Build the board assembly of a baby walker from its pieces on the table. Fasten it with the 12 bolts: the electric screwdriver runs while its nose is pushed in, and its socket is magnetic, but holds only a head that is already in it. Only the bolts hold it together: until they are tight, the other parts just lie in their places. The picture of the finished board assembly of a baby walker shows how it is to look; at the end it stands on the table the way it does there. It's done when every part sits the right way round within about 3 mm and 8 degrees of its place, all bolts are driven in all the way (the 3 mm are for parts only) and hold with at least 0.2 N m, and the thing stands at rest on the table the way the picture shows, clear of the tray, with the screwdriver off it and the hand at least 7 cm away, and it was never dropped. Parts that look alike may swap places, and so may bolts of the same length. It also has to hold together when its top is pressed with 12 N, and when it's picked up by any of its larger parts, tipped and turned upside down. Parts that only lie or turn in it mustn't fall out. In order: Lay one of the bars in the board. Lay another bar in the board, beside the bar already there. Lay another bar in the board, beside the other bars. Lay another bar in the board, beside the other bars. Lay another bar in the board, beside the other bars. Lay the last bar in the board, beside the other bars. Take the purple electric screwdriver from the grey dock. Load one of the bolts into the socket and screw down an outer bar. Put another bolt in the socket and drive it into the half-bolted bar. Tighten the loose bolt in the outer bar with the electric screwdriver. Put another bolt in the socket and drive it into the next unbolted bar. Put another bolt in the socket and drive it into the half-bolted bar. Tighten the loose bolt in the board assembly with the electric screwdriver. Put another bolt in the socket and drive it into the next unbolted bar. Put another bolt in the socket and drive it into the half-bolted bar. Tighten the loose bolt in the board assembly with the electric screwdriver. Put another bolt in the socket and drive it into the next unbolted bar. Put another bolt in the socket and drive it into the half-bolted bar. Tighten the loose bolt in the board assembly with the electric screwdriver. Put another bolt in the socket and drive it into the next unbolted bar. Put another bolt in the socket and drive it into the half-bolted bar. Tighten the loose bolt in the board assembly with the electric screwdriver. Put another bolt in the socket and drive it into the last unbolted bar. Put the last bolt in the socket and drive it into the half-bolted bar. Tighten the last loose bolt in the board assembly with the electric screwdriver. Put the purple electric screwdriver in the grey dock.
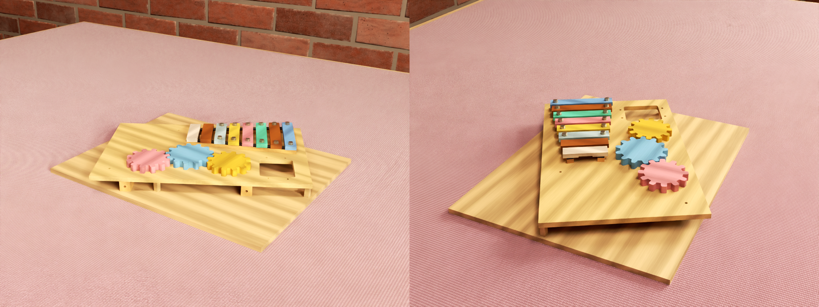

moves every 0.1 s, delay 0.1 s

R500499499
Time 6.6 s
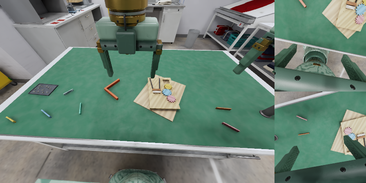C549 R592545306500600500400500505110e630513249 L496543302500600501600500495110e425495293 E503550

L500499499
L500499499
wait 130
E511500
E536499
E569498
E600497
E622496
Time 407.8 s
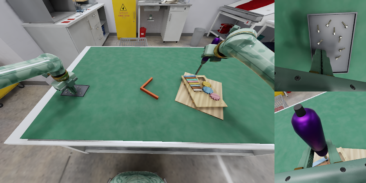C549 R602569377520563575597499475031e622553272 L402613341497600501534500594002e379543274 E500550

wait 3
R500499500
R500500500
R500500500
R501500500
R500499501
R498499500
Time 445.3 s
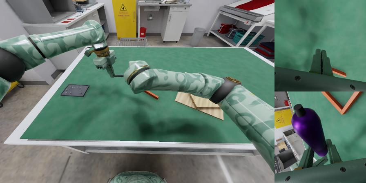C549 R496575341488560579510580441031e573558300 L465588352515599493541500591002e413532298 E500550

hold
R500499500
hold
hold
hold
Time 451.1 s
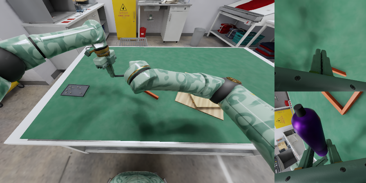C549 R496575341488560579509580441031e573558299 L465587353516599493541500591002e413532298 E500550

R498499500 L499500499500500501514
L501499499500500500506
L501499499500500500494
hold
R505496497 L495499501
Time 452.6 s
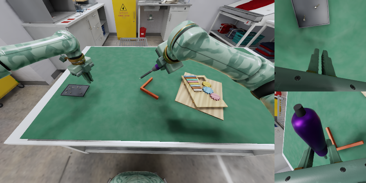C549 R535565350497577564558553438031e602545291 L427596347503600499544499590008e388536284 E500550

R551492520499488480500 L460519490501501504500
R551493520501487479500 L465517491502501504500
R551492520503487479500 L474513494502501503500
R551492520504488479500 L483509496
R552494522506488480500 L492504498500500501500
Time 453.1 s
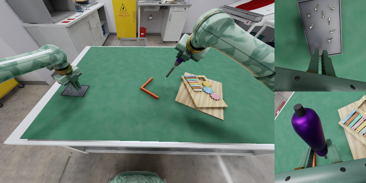C549 R563562362512575565586524456031e612545284 L408606343497600502545500589008e381541276 E500550

R549497522507488481500
R544501520507488483500
R530507515505491487500
R514514507503496494500
R503515500
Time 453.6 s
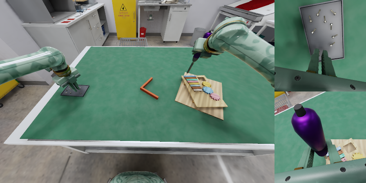C549 R585564373519563575597500475031e619549277 L407606343497600502545500589008e381541276 E500550

R499508498
hold
hold
hold
hold
hold
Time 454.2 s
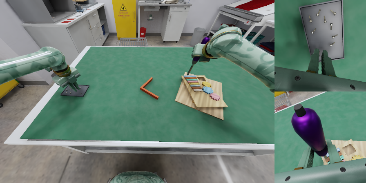C549 R586567373519563575597500475031e619550276 L407606343497600502545500589008e381541276 E500550

hold
hold
hold
hold
hold
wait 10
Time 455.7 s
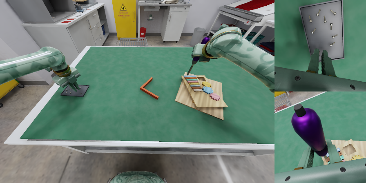C549 R586567373519563575597500475031e619550276 L407606343497600502545500589008e381541276 E500550

hold
hold
hold
hold
hold
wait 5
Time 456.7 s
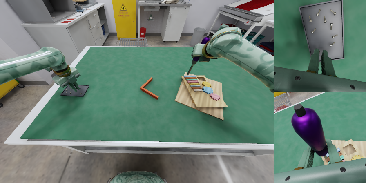C549 R586567373519563575597500475031e619550276 L407606343497600502545500589008e381541276 E500550

hold
hold
hold
hold
hold
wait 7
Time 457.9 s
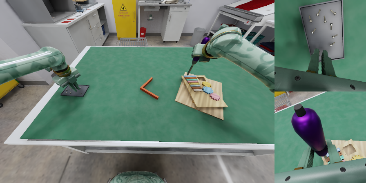C549 R586567373519563575597500475031e619550276 L407606343497600502545500589008e381541276 E500550

hold
hold
hold
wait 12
R499500496 L502504498
R499503494 L505510496
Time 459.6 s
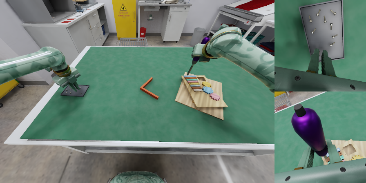C549 R586567373519563575597500475031e619550276 L407607343497600502545500589008e381541276 E500550

R499504495 L505511497500499500500
R500502498 L502509499
R500500499 L501507499
L501506499
L500503499
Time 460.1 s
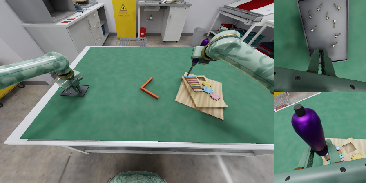C549 R585569371519563575597500475031e620551275 L409612342497600501544500590008e382543276 E500550

hold
hold
L500500499501500500497
hold
L500500499500500500497
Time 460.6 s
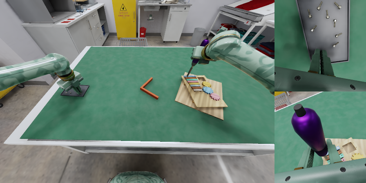C549 R585569371519563575597500475031e620551275 L409613342497600502544500590002e381543276 E500550

hold
hold
L500500500
hold
hold
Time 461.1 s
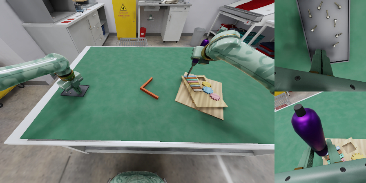C549 R585569371519563575597500475031e620551275 L409613342497600502544500590002e381543276 E500550

hold
hold
hold
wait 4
R500499499
R500500499
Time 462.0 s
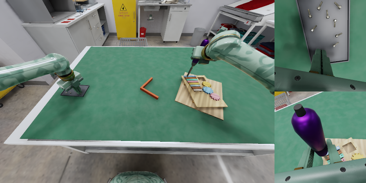C549 R585569371519563575597500475031e620551275 L409613342497600502544500590002e381543276 E500550

hold
R500499500
R499499500
hold
R499499498
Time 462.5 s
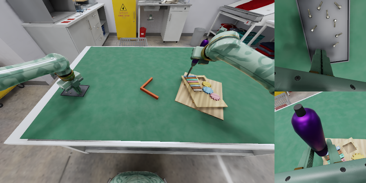C549 R585570372519563575597500475031e619551276 L409613342497600502544500590002e381543276 E500550

R500499497
R502499498
R502498500
R501498501
R499498501
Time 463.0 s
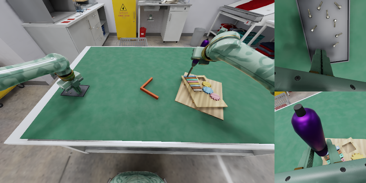C549 R586570371519563575597500475031e620551275 L409613342497600502544500590002e381543276 E500550

hold
R499499498
hold
hold
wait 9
L500497499
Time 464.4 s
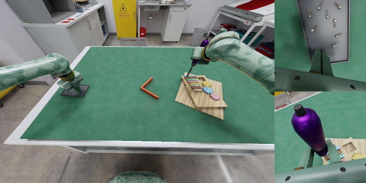C549 R585570371519563575597500475031e620551275 L409613342497600502544500590002e381543276 E500550

R499501500 L500485500
R499503500 L504473501
R500502498 L515467502499500498500
L527467504498500497500
R502499499 L537473507498499497500
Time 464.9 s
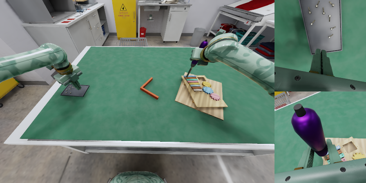C549 R585571371519563575597500475031e620552275 L414601343499600502544499590002e382539277 E500550

R501499500 L544479509498499496500
R499499500 L547482509498499495500
R497499499 L548485507498499495500
R498498497 L550488508498499495500
R499499497 L551490509498499495500
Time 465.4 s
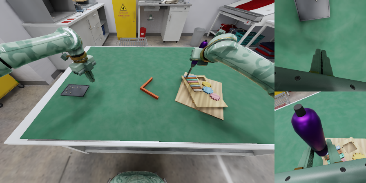C549 R585571371519563575597500475031e620552275 L442590348507600497542500591002e397533290 E500550

R502499498 L551493508498499495500
R503499500 L547495507498499495500
R501498501 L537496506499499496500
R499498501 L526497504500500497500
R498499499 L513498501
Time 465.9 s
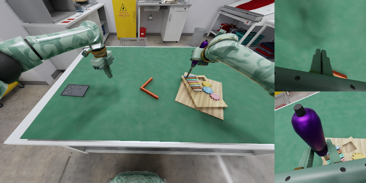C549 R585572372519563575597500475031e619552275 L464588352515599493541500591002e412533298 E500550

R499499498
hold
R500500499
R500501499
R499501499
R499502499
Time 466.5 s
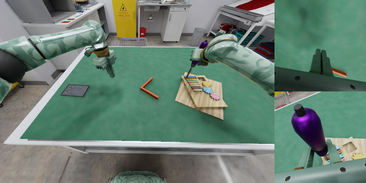C549 R585572372519562576597500475031e620552275 L465588352515599494541500591002e413533298 E500550

hold
R499502499
hold
R499503500
R500503500
hold
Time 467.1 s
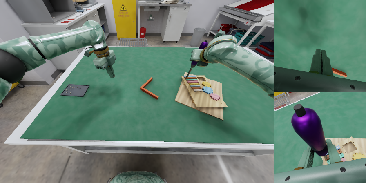C549 R585572372520562576597499475031e620552275 L465588352515599494541500591002e413533298 E500550

R500503500
hold
R499503500
hold
hold
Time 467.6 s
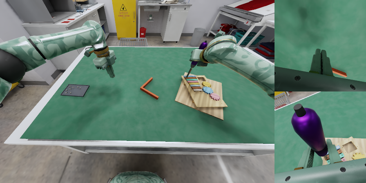C549 R585572372520562576597500475031e620552275 L465588352515599494541500591002e413533298 E500550

hold
R499503499
hold
hold
hold
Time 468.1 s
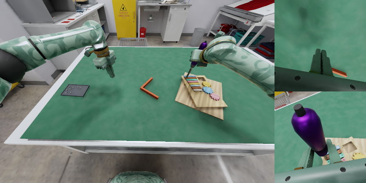C549 R585573371520562576597499475031e620552275 L465588352515599494541500591002e413533298 E500550

hold
hold
hold
hold
hold
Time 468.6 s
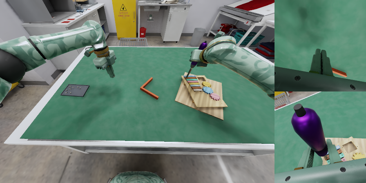C549 R585573371520562576597499475031e620552275 L465588352515599494541500591002e413533298 E500550

hold
hold
hold
hold
hold
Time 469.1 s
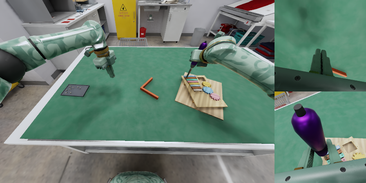C549 R585573371520562576597499475031e620552275 L465588352515599494541500591002e413533298 E500550

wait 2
R500502500499499501500
R499501500499497501500
R499499500500496500500
R499490499
R499482499
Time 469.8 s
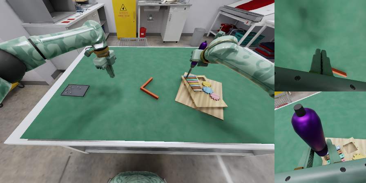C549 R585572371517562576598499479031e620552274 L465588352515599494541500591002e412533298 E500550

R499482499
R499492498
hold
hold
R500498499
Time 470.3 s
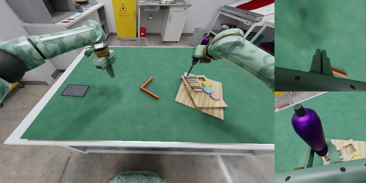C549 R585568371517562576598500479031e620550275 L465588352515599494541500591002e412533298 E500550

L500499499
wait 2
R497493497499501502500
R491485495498502504500
R478486489497506508500
R464493483495510514500
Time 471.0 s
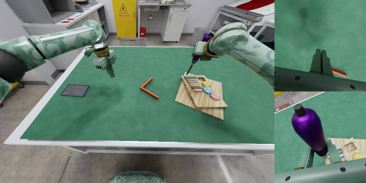C549 R580563369515566574597506475031e618548277 L465588352515599493541500591002e412533298 E500550

R456498479493512517500
R454500478493513518500
R454501478495513519500
R454500478497513520500
R454502478498513520500
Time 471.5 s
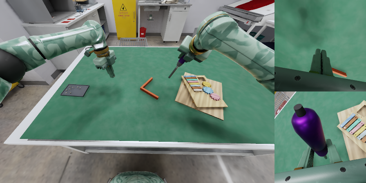C549 R556564358506576564580534451031e610546286 L465588352515599493541500591002e413533298 E500550

R453503478499513520500
R454504478501512519500
R455506478503512519500
R454506479504513519500
R452505480505513519500
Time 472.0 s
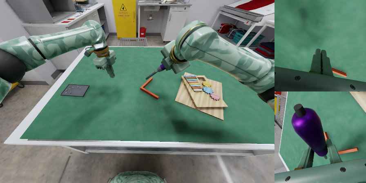C549 R530567346494574567548561437031e600548292 L465588352515599493541500591002e413533298 E500550

R453505480507512518500
R454507479508512518500
R456508483508511516500
R459508490507509513500
R466507498504505508500
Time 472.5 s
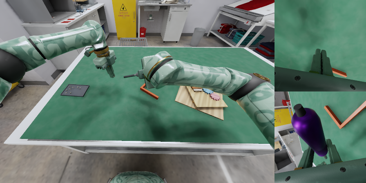C549 R508571338489562577515578439031e586553298 L465588352515599493541500591002e413533298 E500550

R475507504
R486504505
R495501502500500500500
hold
hold
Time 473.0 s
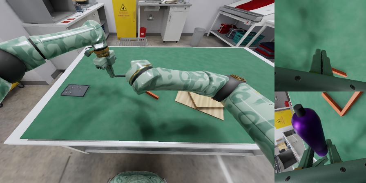C549 R498574339488560579510580441031e575556300 L465588352515599493541500591002e413533298 E500550

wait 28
R499499499
R496502502
R493503503
R494501502 L500498499
R496498501 L500498499
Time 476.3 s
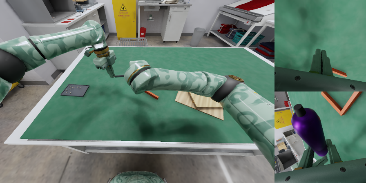C549 R496575340488560579510580440031e573557300 L465588352515599493541500591002e413533298 E500550

R499499501
R501501501
R501502499
R500501498
R499499498
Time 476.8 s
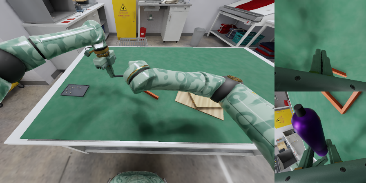C549 R496576341488560579509580441031e573557300 L465588352515599494541500591002e413533298 E500550

R498498498
R499498500
R500499502
R501500501
R501501500
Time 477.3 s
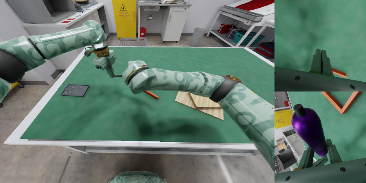C549 R496575341488560579510580441031e573557300 L465588352515599494541500591002e413533298 E500550

R500501498
R499500497
R499498499
hold
R500499500
